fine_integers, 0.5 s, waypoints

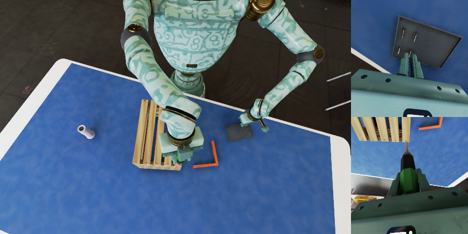R 675 -54 383, 29 7 -96, -25 97 -1, 34. L 411 314 31, 0 0 -100, 29 -96 0, 7. Base. Camera 766 -79 910, -40 0 -92, -4 100 2
67483,-5352,38290,-3636,28214,473,3399,41121,31391,3089,-31065,-4597,7,724,0,0,0

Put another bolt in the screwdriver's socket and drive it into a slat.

67483,-5352,37690,-3605,28228,588,2399,41092,31464,3157,-31067,-4597,2,862,-5,54,10
